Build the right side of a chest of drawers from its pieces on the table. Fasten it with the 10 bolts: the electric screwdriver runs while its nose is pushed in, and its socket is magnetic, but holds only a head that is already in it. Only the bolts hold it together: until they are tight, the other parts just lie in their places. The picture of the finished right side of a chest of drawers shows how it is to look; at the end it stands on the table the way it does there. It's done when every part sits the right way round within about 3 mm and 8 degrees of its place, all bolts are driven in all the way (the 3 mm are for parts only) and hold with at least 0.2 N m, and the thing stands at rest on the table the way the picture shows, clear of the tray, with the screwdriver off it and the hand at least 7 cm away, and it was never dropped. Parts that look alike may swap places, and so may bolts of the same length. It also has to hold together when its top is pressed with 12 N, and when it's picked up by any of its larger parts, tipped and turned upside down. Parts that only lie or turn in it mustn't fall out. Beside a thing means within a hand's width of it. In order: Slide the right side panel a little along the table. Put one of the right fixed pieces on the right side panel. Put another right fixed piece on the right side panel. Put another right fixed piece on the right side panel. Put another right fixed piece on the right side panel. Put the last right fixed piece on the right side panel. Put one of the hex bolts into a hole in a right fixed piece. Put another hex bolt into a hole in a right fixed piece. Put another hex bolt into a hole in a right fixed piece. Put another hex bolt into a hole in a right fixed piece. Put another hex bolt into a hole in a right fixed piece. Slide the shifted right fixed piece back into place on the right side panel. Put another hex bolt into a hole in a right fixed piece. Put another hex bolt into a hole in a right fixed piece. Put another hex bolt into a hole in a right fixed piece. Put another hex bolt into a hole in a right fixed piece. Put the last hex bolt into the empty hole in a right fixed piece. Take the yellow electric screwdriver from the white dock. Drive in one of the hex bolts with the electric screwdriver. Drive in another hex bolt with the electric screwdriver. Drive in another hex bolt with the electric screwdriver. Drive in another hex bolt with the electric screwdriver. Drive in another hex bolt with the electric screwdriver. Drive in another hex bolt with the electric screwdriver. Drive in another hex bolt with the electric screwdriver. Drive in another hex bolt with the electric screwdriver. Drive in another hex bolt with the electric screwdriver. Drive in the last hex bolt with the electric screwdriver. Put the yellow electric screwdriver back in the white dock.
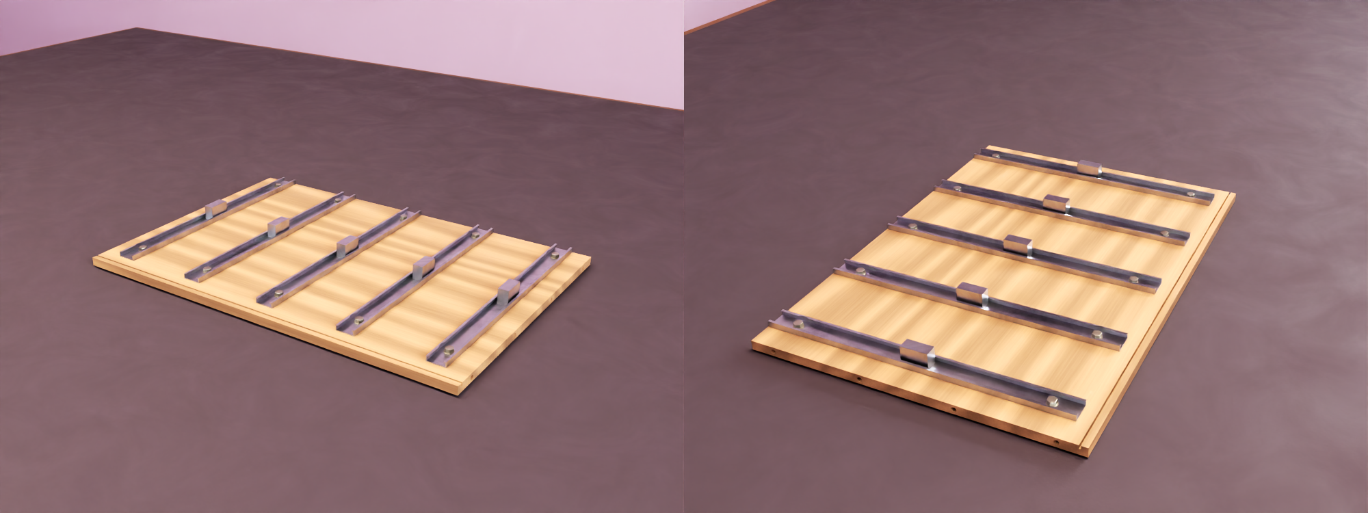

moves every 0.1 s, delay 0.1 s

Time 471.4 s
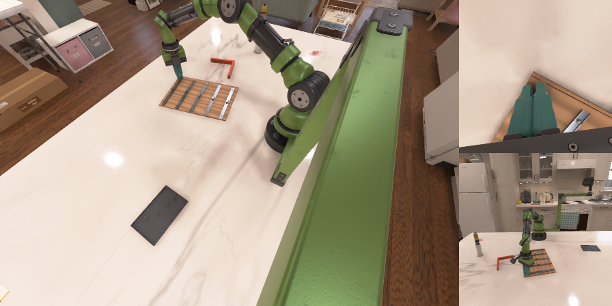C560 R440628431499600501594501535005e505547394

R504503500500538499500
R504503500501539499500
R504503499501540500500
R504503499500540500500
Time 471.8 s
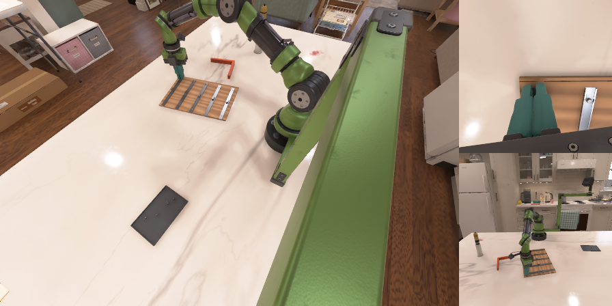C560 R441628431500600502598500482005e504546392

R504503498500540499500
R503503498500540499500
R503503498500540499500
R502503497500539499500
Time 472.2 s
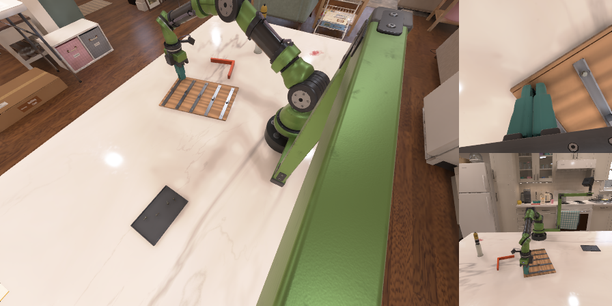C560 R443628430501600501572500430005e503544390

R502503497501539500500
R502503497501540500500
R501503497500540500500
R501503497500540499500
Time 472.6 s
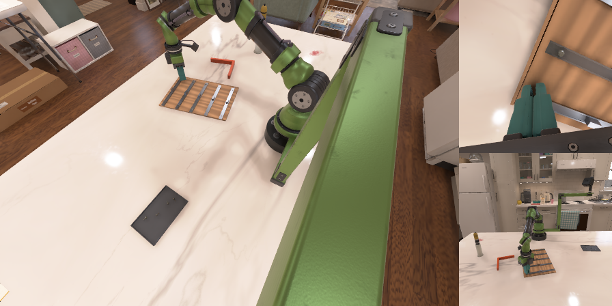C560 R444628429501600501522500403005e502542387

R500503497500540499500
R500503497500540500500
R499503496500540500500
R498503496500540499500
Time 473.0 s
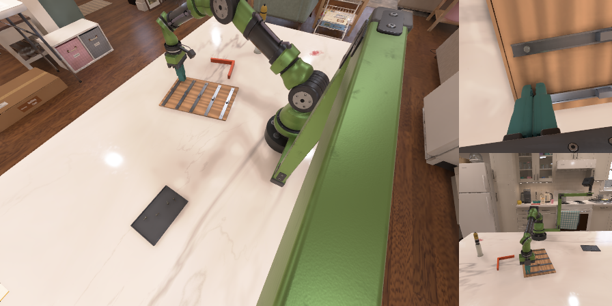C560 R443628427501600499465500406005e500542385

R498503496500540499500
R498503497500540500500
R498502497500540500500
R497502498500540500500
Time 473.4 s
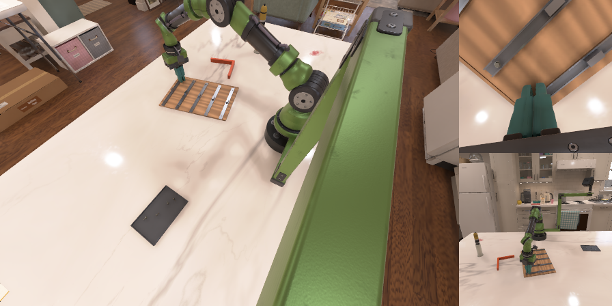C560 R442628426500600499420500441005e498542382

R497503498500540500500
R497503499500540500500
R497503500500540499500
R497503501499540499500
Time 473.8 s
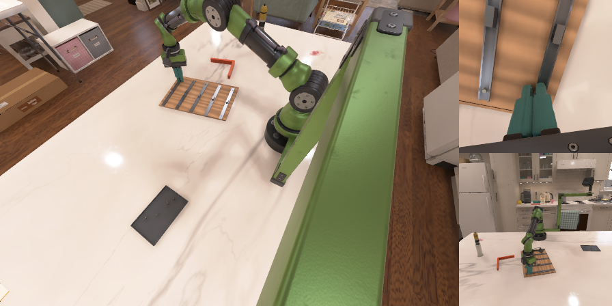C560 R441628426500600499400500494005e496543379

R497502502500540500500
R497502502500540500500
R497503502500540500500
R497503503500540500500
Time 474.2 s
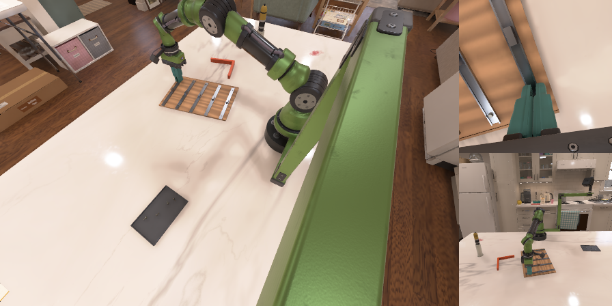C560 R439628426499600498413500550005e493545377

R497503503501540500500
R498502504501539499500
R498502504500539500500
R498502504500540500500
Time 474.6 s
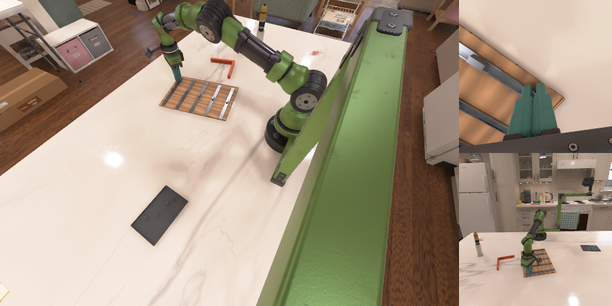C560 R438628427499600499454500589005e491548375

R499502504501540500500
R499502503501540500500
R500502503500540500500
R501502503500540500500
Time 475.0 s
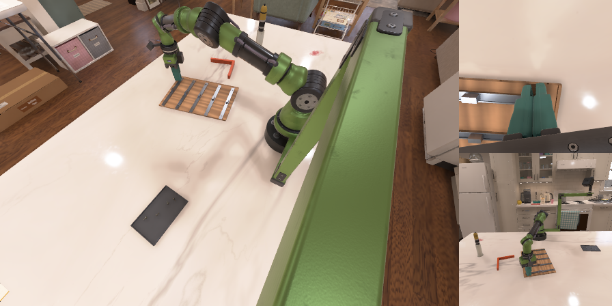C560 R438628429498600500518500598005e489551373

R501502503500539500500
R502502502500537500500
R502502502500534499500
R502502501500528499500
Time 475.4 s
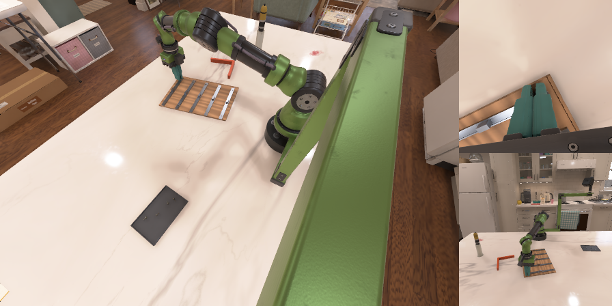C560 R439628430498600501562501579005e488553372

R501502501500521500500
R501502500500518500500
R501502500500517500500
R501502500500517500500
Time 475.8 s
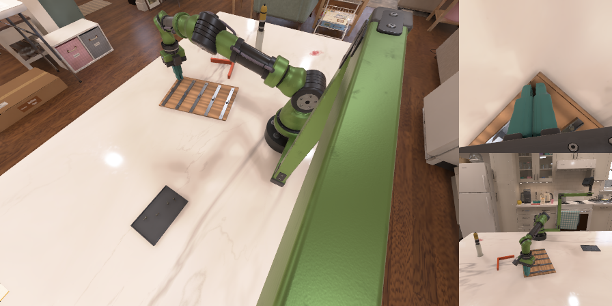C560 R439628431499600501583500556005e487554371

R501502500500516500500
R501502500500516500500
R501502500500516500500
R501503500500517500500e496508495
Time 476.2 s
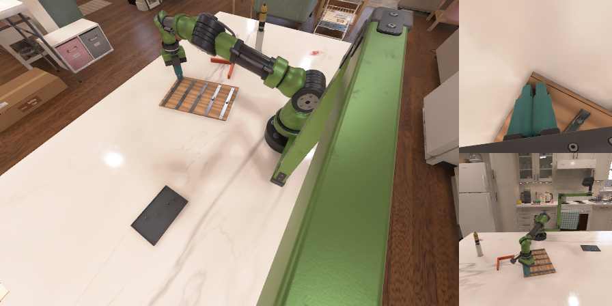C560 R440628431499600501594500535005e486555370

R502503500500517500500e491517489
R502502500500517500500e489527486
R502502500501516499500e489533487
R501502500501514499500e492532490
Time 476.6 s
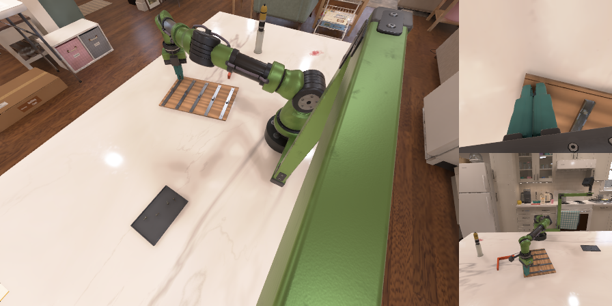C560 R441628431499600501600500509005e483564366

R500501499501511500500e495528494
R500501499500506500500
hold
R499500500
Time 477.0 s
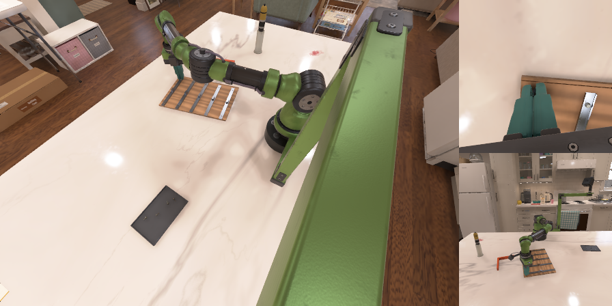C560 R441628431500600501600500499005e481571364

hold
hold
hold
hold
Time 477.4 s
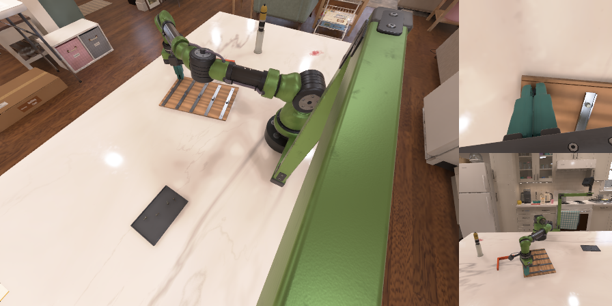C560 R441628431500600501600500499005e481571364

R499500500500500500514
R499500500500500500508
hold
hold
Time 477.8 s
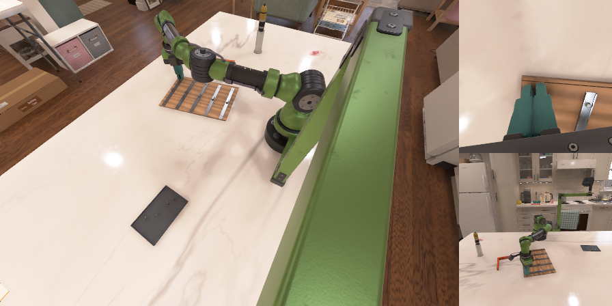C560 R441628431500600501600500499013e481571365

R500500500
hold
hold
R500499500
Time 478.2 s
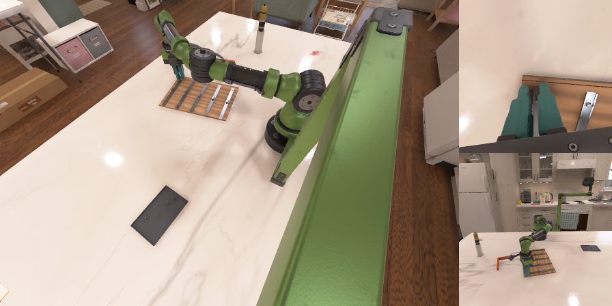C560 R441628431500600501600500499013e481571364

R500497499
R500494496
R500493492
R500492488
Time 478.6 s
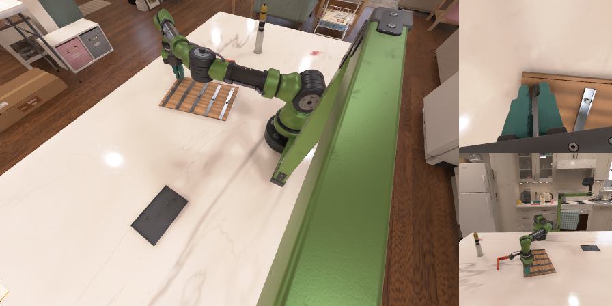C560 R441627430500600501600500499013e481571364

R500492487
R499493489
R500496492
hold
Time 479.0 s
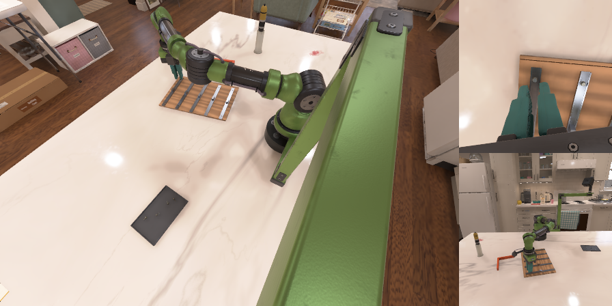C560 R440624425500600501600500499013e480568358

R500500499
hold
hold
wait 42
R500499500500499500513
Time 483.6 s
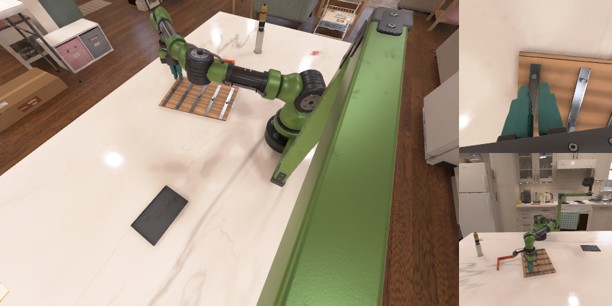C560 R441624425500600501600500499013e480568357

R501498499500497500500
R501497496500491500500e499499494
R499496492500483500500
R498495489500474500500
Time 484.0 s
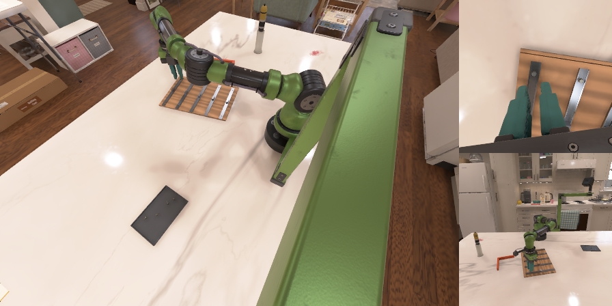C560 R441623423500600501600500508023e480567356

R498495487500465501500
R497495484500459500500
R497496481500457500500
R498496479500457500500e503484482
